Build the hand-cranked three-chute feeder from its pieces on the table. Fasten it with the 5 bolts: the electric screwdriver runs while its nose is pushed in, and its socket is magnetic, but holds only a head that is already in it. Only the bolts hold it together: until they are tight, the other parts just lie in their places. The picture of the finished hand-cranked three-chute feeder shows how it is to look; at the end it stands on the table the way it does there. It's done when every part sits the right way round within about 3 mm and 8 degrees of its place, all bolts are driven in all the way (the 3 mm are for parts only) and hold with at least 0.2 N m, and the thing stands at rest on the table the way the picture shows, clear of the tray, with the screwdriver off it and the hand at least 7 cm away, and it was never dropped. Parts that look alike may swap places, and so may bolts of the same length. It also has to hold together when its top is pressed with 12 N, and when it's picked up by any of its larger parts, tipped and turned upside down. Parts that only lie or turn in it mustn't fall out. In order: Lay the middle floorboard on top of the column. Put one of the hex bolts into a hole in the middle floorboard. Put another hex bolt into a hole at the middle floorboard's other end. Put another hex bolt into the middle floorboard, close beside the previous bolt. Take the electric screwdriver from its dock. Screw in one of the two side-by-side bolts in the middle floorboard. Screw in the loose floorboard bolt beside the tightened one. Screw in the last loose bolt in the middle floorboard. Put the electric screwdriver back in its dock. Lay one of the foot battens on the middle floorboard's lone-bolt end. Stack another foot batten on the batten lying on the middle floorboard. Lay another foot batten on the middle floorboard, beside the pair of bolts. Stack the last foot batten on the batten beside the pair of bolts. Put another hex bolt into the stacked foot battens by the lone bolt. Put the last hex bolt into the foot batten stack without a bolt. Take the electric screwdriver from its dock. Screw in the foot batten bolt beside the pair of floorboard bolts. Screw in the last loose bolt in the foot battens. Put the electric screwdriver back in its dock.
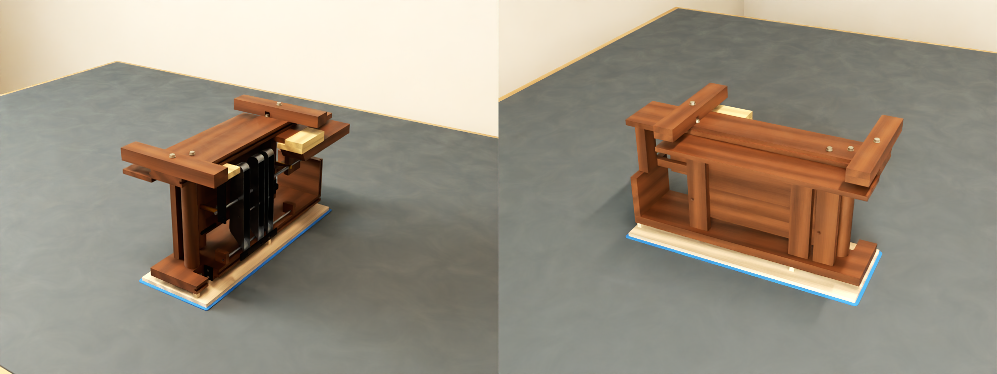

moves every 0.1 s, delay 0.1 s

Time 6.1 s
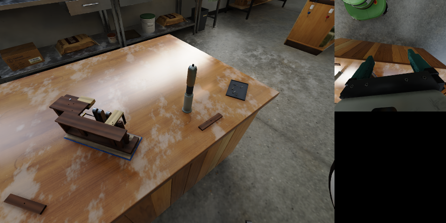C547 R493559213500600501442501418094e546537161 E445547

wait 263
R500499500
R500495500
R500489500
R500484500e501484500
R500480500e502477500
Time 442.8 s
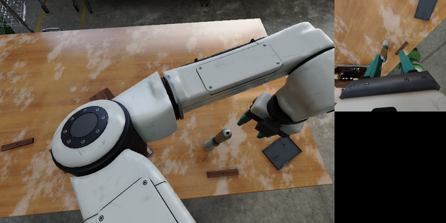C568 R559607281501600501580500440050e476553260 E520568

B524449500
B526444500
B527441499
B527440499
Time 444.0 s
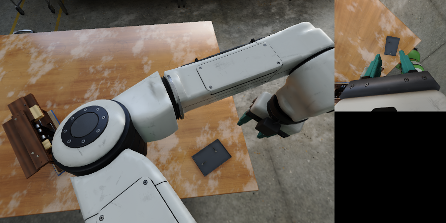C568 R559607281500600501580500440050e476553260 E520568

B509481500
R499499499 B505490500
hold
hold
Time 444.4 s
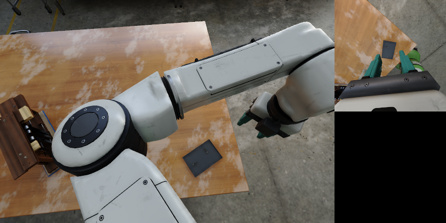C568 R559607281500600501580500440050e479553260 E520568

hold
hold
hold
hold
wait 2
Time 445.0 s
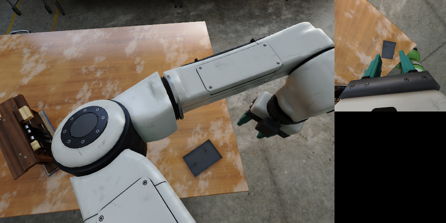C568 R559607281501600501580500440050e479553260 E520568

hold
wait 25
R498501499500499500489
R495503496500496500500
R488507490500490500500
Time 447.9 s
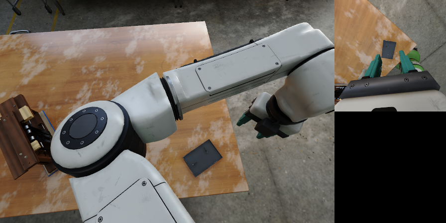C568 R558608280500600501581500441050e478554260 E520568

R479514483500483500500
R471520478500477500500
R466522475500473500500
R463523473500471500500
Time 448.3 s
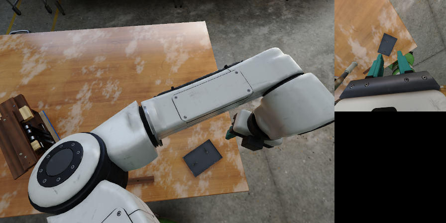C568 R549614273500600501594500465039e471559250 E520568

R461523472500470500500
R461523472499470500500
R461524472499470500500
R461525472499470500500
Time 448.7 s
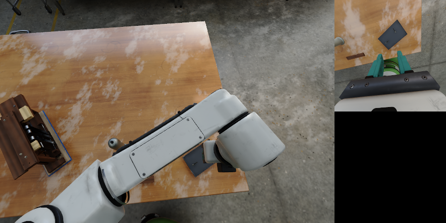C568 R534623263501600501600499503039e460566225 E520568

R462525472500470501500
R462525471500470501500e495506432
R462524470500470500500
R462524471500471500500
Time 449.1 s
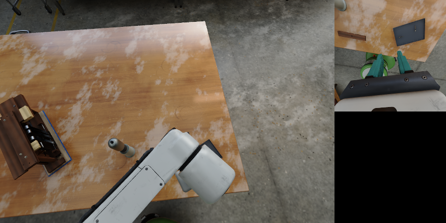C568 R516635249500600501586499551039e455569197 E520568

R461523472499471500500e509499437
R461523472499470500500
R462523471500470500500
R462523471500470500500e519500449
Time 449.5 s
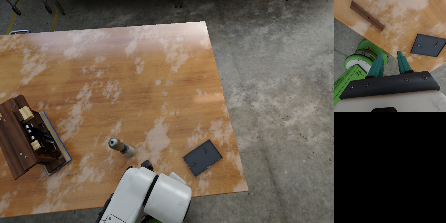C568 R499646237501600500556500583039e458569169 E520568

R462523471500470500500
R463523472500471500500
R465522473500472501500e524503467
R469523476500475500500
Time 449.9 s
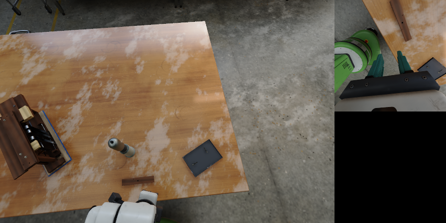C568 R483655225501600500515500599039e467569150 E520568

R477524481500482500500
R485524487500489500500
R494521494500494501500e509511498
R498515498
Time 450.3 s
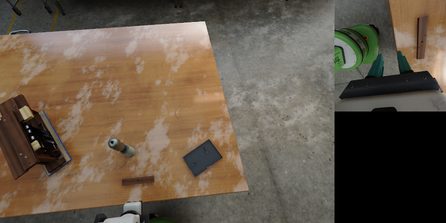C568 R475665218501600500492500600039e474572142 E520568

R500507500
hold
hold
hold
R500500500
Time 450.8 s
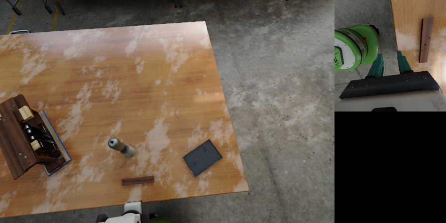C568 R474669217500600500490500600039e476574142 E520568

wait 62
R498500505
R496500513
R493501525
R490502537e490514532
